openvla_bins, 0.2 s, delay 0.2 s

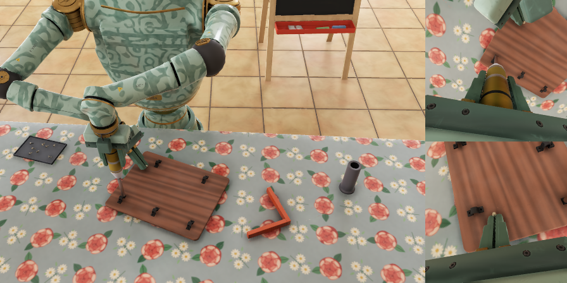R -223 75 1322, 52 77 36, -49 62 -61, 2. L -271 54 1139, 1 71 70, 100 5 -7, 37. Base. Camera 1012, -1 -71 -71

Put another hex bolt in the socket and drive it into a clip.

128 128 128 128 128 128 1 129 122 123 128 128 128 62 128 128 128
